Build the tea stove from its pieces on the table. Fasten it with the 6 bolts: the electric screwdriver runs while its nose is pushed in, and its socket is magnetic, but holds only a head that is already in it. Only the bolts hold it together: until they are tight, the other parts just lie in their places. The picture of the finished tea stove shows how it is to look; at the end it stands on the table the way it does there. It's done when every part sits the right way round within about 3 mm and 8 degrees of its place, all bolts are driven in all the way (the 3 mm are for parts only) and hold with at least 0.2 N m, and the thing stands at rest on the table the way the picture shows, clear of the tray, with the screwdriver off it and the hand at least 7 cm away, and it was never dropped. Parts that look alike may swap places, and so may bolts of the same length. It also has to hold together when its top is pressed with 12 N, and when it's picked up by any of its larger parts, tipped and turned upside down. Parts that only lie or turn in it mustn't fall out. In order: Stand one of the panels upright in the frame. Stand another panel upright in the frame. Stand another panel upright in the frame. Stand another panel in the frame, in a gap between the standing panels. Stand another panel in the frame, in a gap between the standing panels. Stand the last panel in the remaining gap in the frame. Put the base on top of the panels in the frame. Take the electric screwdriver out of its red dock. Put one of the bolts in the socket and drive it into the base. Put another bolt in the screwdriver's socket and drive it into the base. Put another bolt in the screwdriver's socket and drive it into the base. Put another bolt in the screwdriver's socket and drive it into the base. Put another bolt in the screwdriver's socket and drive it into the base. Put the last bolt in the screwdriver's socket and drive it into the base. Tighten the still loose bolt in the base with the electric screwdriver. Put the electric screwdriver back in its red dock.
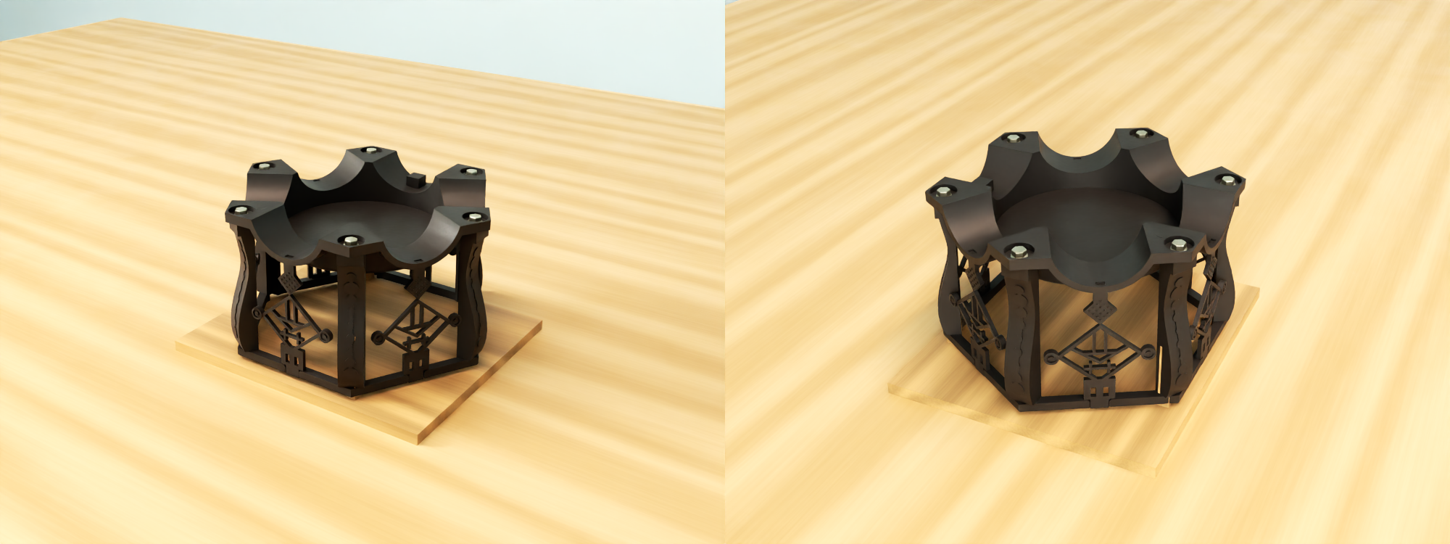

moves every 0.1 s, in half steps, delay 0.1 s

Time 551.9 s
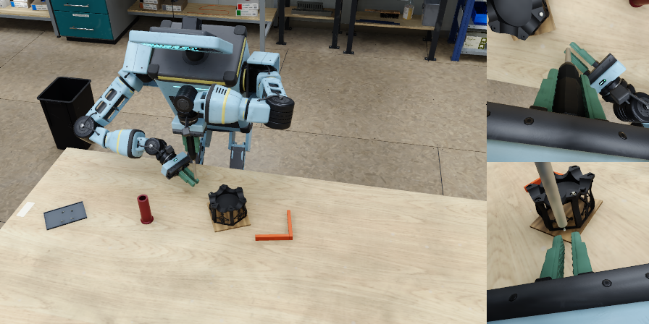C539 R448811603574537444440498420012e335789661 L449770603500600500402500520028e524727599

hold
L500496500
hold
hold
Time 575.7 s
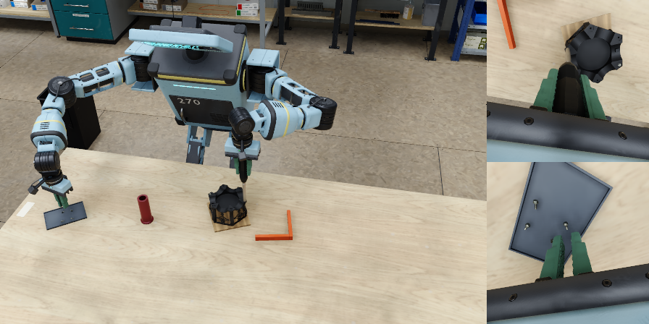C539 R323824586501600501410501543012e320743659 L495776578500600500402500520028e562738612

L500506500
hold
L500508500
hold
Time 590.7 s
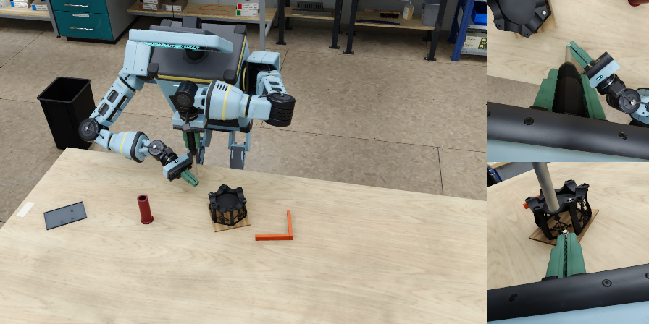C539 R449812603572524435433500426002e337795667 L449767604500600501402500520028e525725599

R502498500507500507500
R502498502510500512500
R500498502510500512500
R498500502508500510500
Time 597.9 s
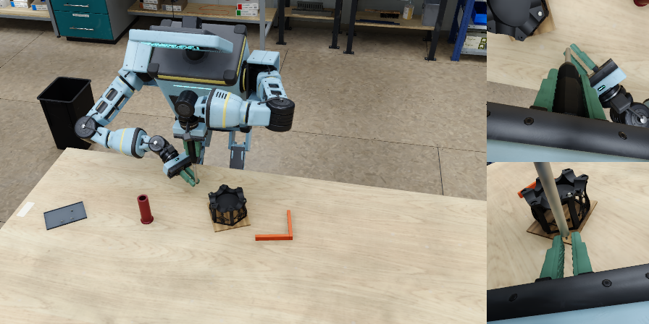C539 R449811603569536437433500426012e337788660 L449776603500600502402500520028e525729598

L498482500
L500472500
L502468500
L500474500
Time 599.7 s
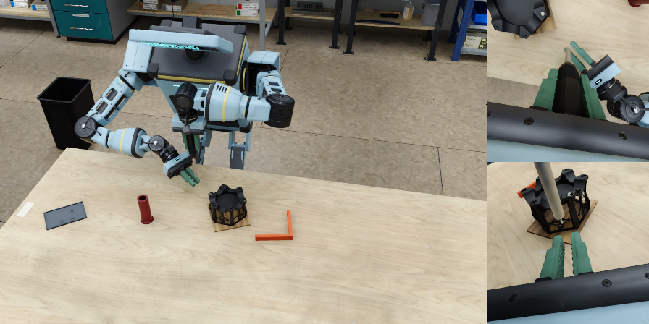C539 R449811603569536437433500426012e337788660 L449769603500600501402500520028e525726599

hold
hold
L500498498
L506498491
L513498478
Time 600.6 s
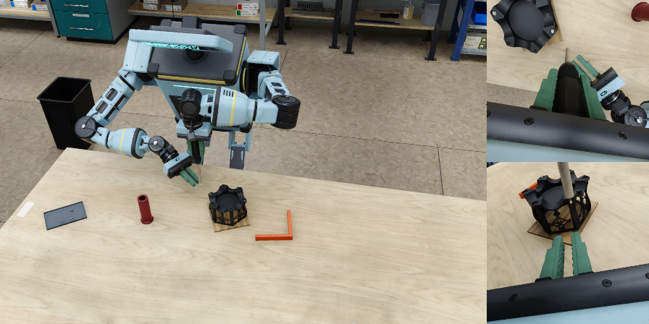C539 R450811603571534438434500425012e337788660 L455769592500600502402500520028e529727599

R534482495486484481500 L547502418
R529482496485484483500 L548504426
R517488497492490490500 L541508441
L527512457
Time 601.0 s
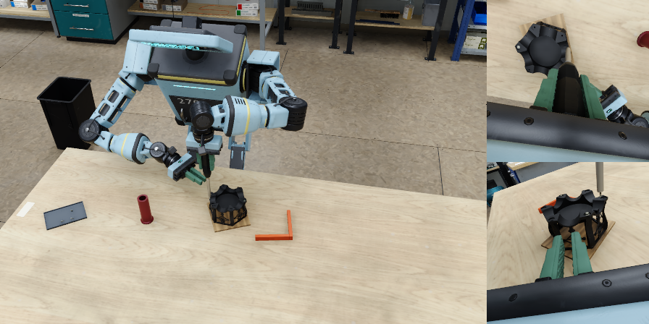C539 R456807602581518444443500418012e340793661 L465770575500600501402500520028e535730600

L513514474
L504510491
L500504498
hold
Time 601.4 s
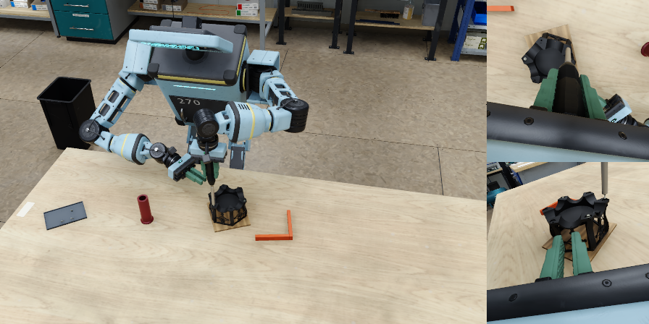C539 R456807602581518444444500417012e340793661 L468772570500600501402500520028e537732601

hold
hold
hold
hold
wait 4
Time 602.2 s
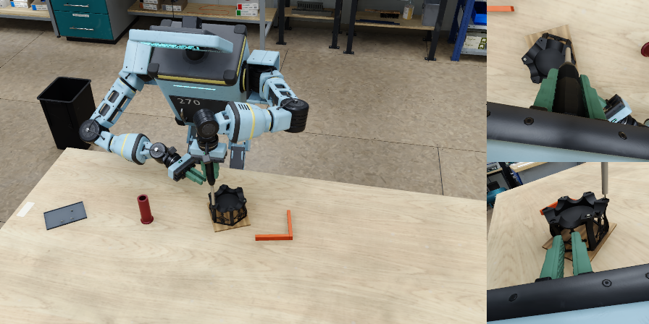C539 R456807602581518444444500417012e340793661 L468773570500600501402500520028e537732600

hold
hold
hold
hold
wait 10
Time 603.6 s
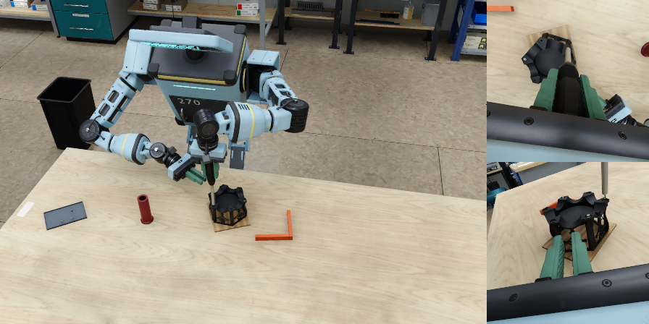C539 R456807602581518444444500417012e340793661 L468773570500600501402500520028e537732600

hold
hold
hold
hold
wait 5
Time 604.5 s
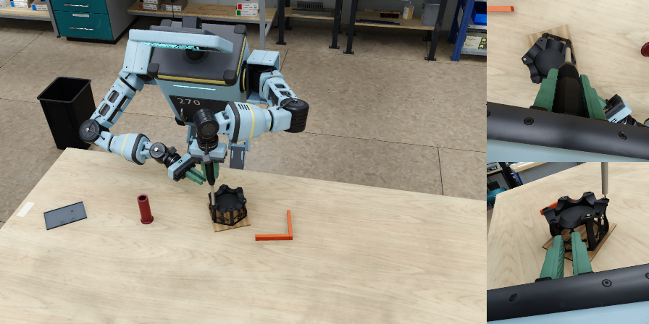C539 R456807602581518444444500417012e340793661 L468773570500600501402500520028e537732600

hold
hold
hold
hold
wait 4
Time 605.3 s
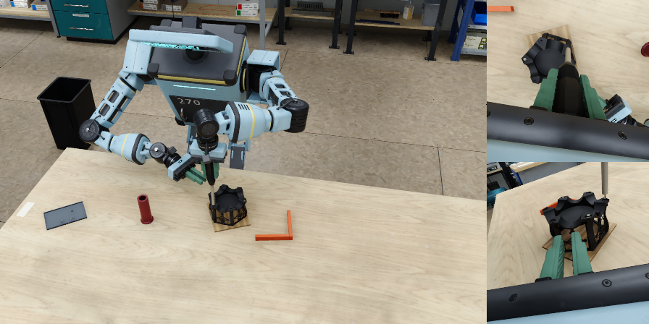C539 R456807602581518444444500417012e340793661 L468773570500600501402500520028e537732600

hold
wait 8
L500500500
L498502500
L498504500
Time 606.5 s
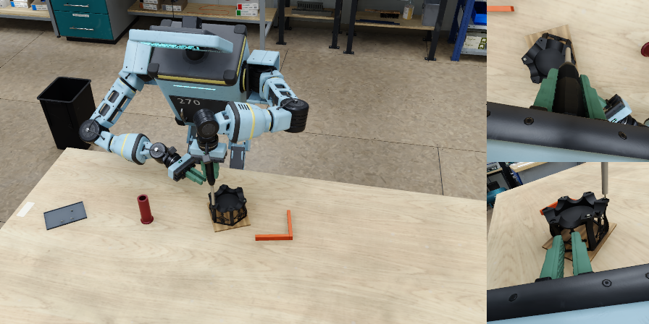C539 R456807602581518444444500417012e340793661 L468773570500600501402500520028e537732600

L498504502
L500504502
L500504500
L500504500
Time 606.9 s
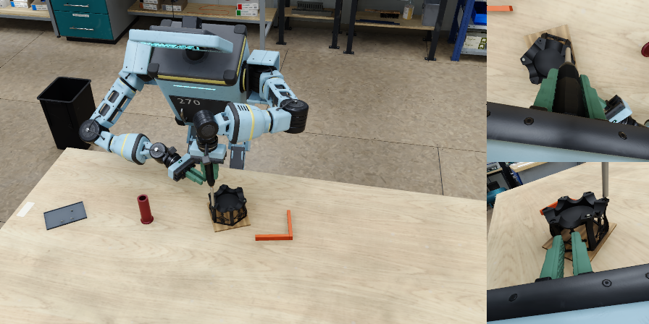C539 R456807602581518444444500417012e340793661 L467774570500600501402500520028e537732600

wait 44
L500502500
L500500500
hold
L500498500
L500500500
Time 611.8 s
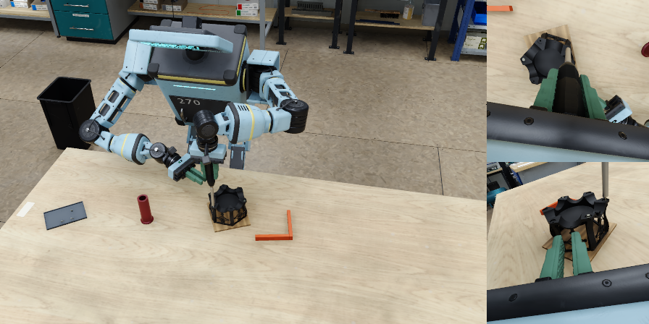C539 R456807602581518444444500417012e340793661 L467774570500600501402500520028e537732600

L498502500
L498504500
hold
hold
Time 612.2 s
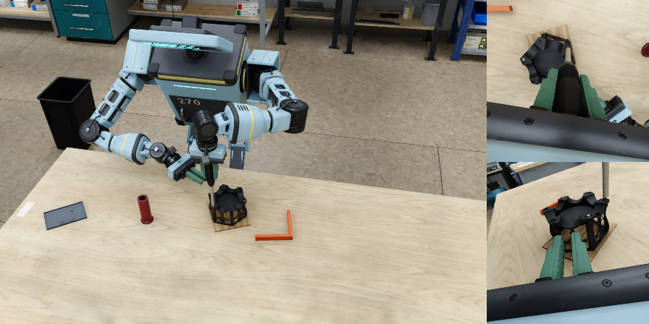C539 R456807602581518444444500417012e340793661 L467774570500600501402500520028e536732600

hold
hold
hold
hold
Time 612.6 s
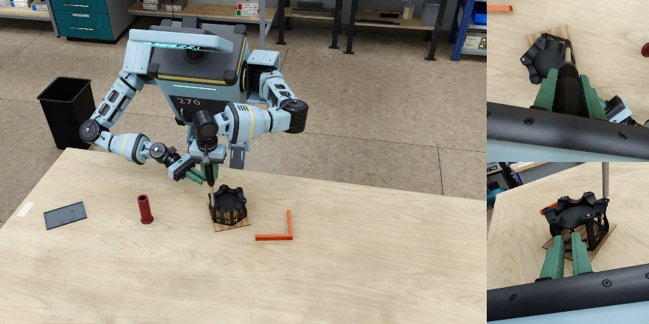C539 R456807602581518444444500417012e340793661 L467774570500600501402500520028e536732600

hold
hold
hold
hold
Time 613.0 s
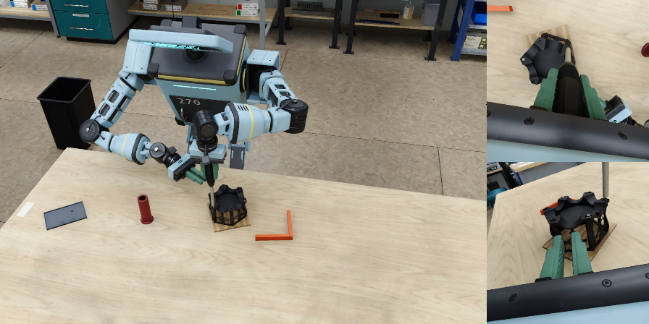C539 R456807602581518444444500417012e340793661 L467774570500600501402500520028e536732600

hold
hold
hold
hold
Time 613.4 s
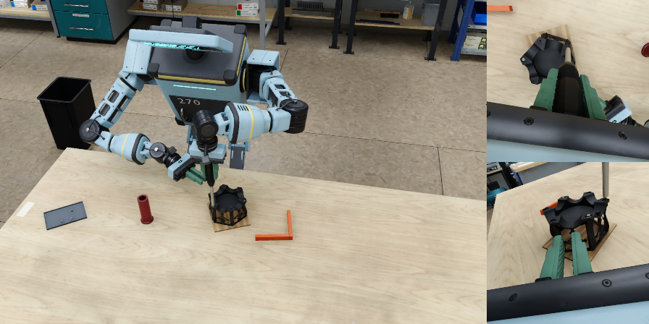C539 R456807602581518444444500417012e340793661 L467774570500600501402500520028e536732600

hold
hold
hold
hold
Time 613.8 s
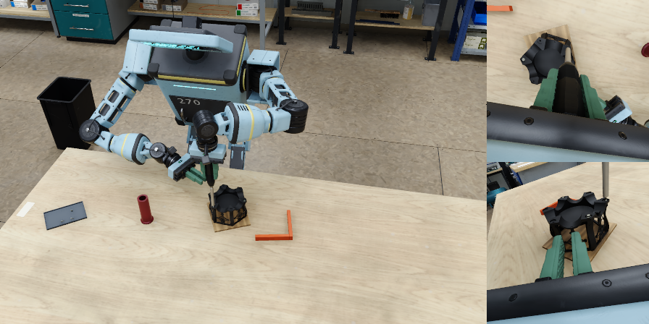C539 R456807602581518444444500417012e340793661 L467774570500600501402500520028e536732600

hold
hold
hold
hold
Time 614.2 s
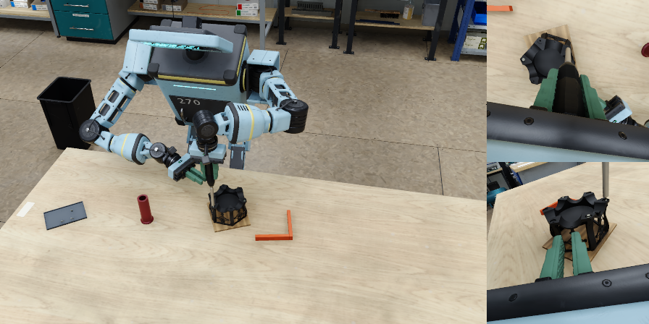C539 R456807602581518444444500417012e340793661 L467774570500600501402500520028e536732600

hold
hold
hold
hold
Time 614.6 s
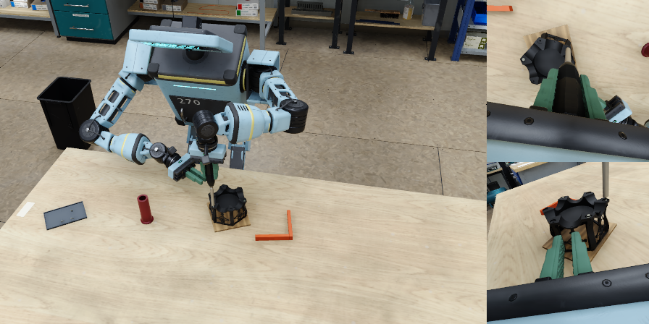C539 R456807602581518444444500417012e340793661 L467774570500600501402500520028e536732600

hold
hold
hold
hold
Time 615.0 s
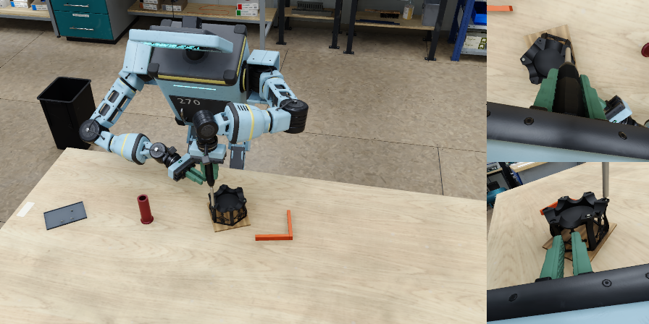C539 R456807602581518444444500417012e340793661 L467774570500600501402500520028e536732600

hold
hold
hold
hold
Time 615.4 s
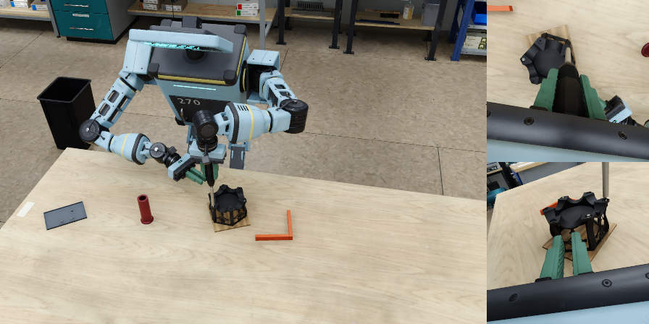C539 R456807602581518444444500417012e340793661 L467774570500600501402500520028e536732600

hold
hold
hold
hold
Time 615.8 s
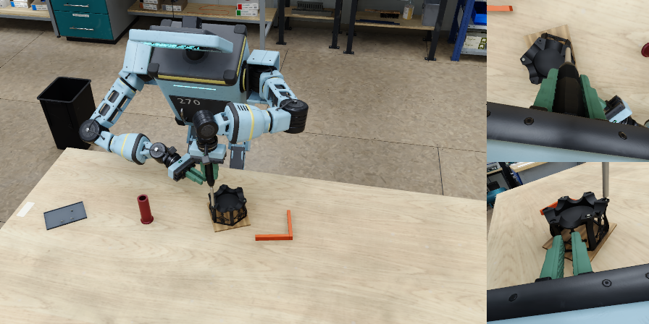C539 R456807602581518444444500417012e340793661 L467774570500600501402500520028e536732600

hold
hold
hold
hold
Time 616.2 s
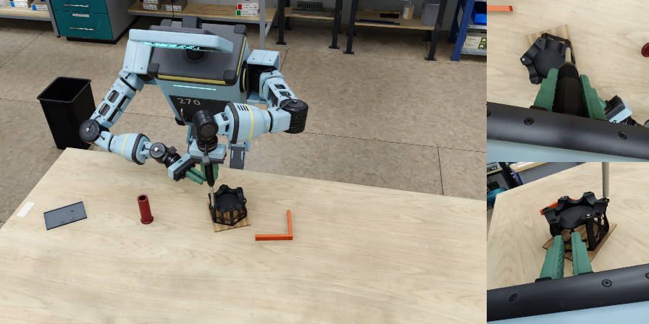C539 R456807602581518444444500417012e340793661 L467774570500600501402500520028e536732600

hold
hold
hold
hold
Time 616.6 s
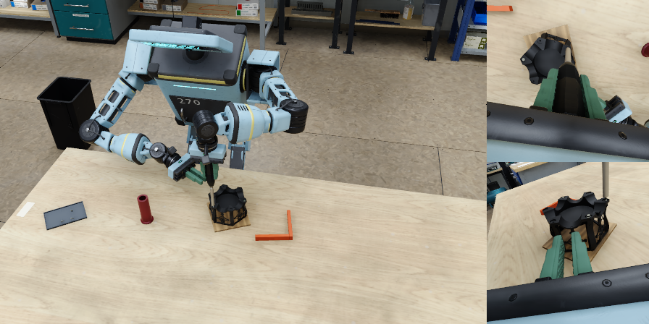C539 R456807602581518444444500417012e340793661 L467774570500600501402500520028e536732600

hold
L502502502
L502500502
hold
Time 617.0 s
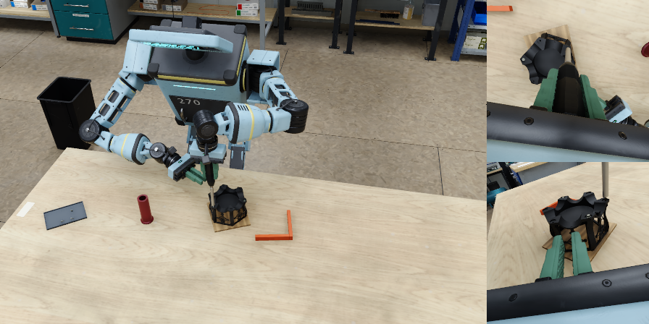C539 R456807602581518444444500417012e340793661 L467774570500600501402500520028e537732600

hold
L500502500
hold
L500504502
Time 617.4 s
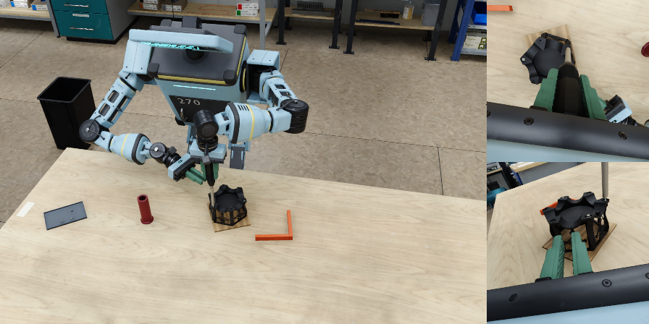C539 R456807602581518444444500417012e340793661 L467774570500600501402500520028e537733600

hold
hold
hold
hold
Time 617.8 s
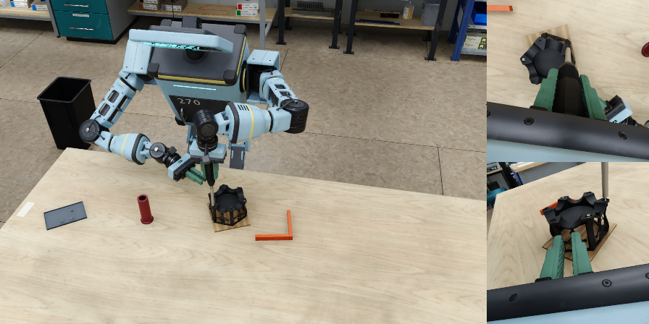C539 R456807602581518444444500417012e340793661 L467774570500600500402500520028e537733600

hold
hold
hold
hold
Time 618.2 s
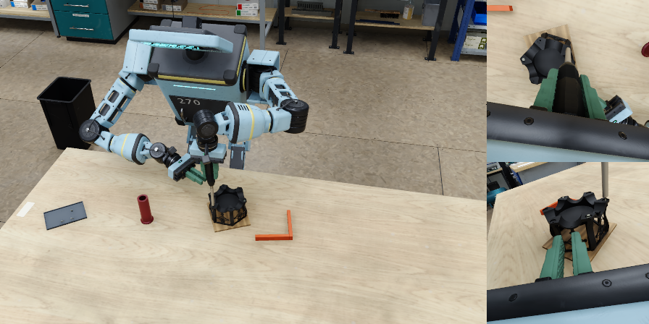C539 R456807602581518444444500417012e340793661 L467774570500600500402500520028e537733600

hold
hold
hold
hold
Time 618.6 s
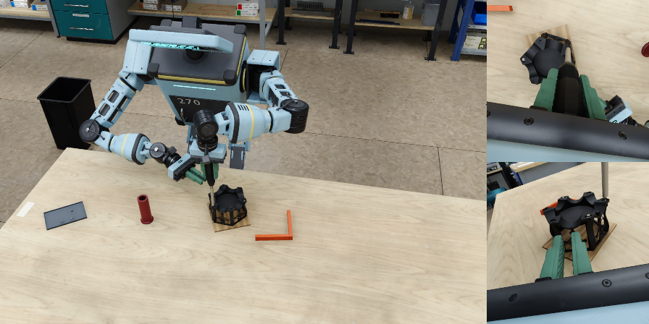C539 R456807602581518444444500417012e340793661 L467774570500600500402500520028e537733600

hold
hold
hold
hold
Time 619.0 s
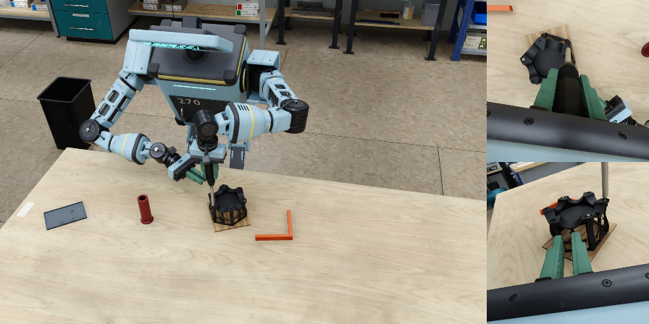C539 R456807602581518444444500417012e340793661 L467774570500600500402500520028e537733600

hold
hold
hold
hold
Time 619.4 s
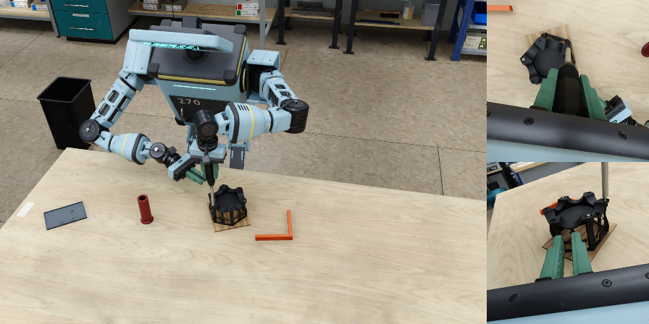C539 R456807602581518444444500417012e340793661 L467774570500600500402500520028e537733600

hold
hold
hold
hold
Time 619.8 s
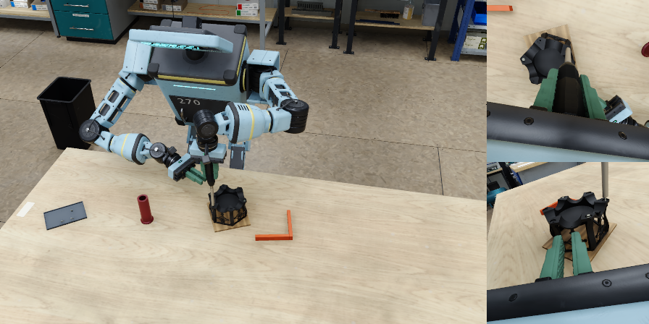C539 R456807602581518444444500417012e340793661 L467774570500600500402500520028e537733600

hold
hold
hold
hold
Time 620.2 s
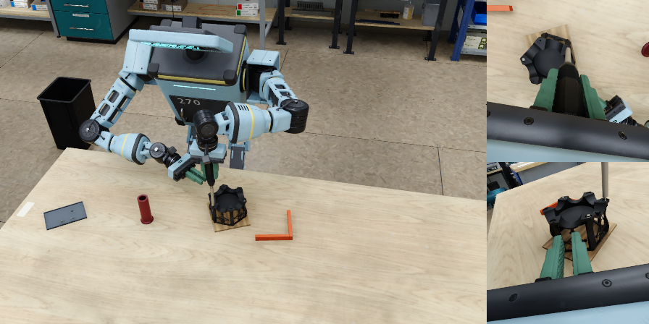C539 R456807602581518444444500417012e340793661 L467774570500600500402500520028e537733600

hold
hold
hold
hold
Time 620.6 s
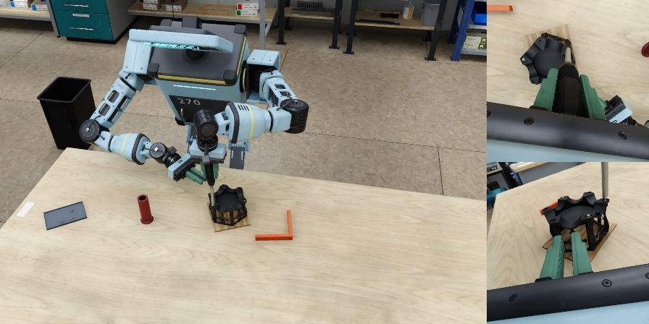C539 R456807602581518444444500417012e340793661 L467774570500600500402500520028e537733600

hold
hold
hold
hold
